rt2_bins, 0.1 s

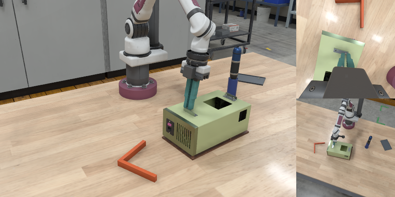R 425 -39 134, -1 -13 -99, -95 -29 5, 6. Camera 1120 -579 583, -78 44 -44, 49 87 0

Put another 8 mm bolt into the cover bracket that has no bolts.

0 128 128 127 128 128 128 254
